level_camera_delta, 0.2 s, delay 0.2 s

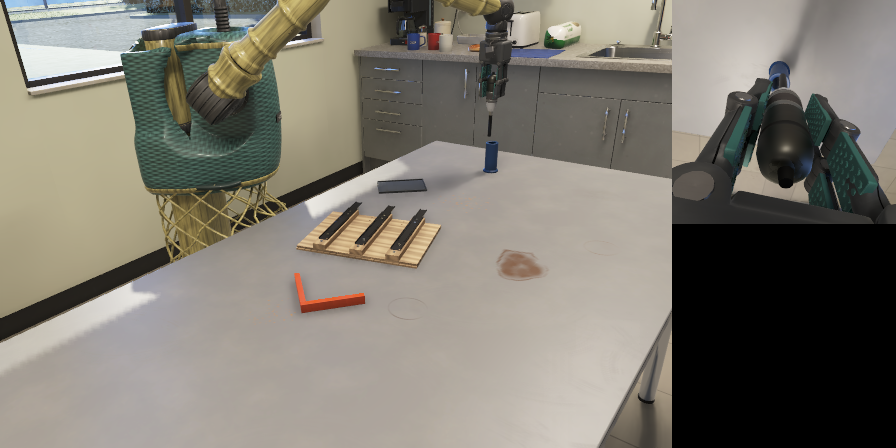R 459 349 1658, -1 100 2, -70 -2 71, 33. Base. Camera 1374, -3 42 91, 100 6 0

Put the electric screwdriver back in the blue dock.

R515507516500492499491 B500500500
